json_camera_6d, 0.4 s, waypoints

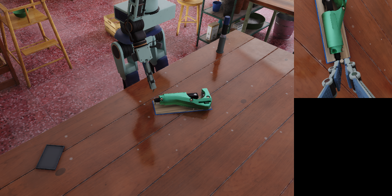R 24 -63 1201, 29 92 28, 18 23 -96, 11. Base. Camera 880, 0 -74 -68
{"arm": {"position": [0.024, -0.063, 1.201], "rotation": [0.940, -0.325, 0.102, 0.184, 0.231, -0.955], "gripper": 0.011}, "base": [0.000, 0.000, 0.000]}

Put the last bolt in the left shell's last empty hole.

{"arm": {"position": [0.037, -0.068, 1.202], "rotation": [0.935, -0.296, -0.197, -0.087, 0.348, -0.934], "gripper": 0.000}, "base": [0.000, 0.000, 0.000]}
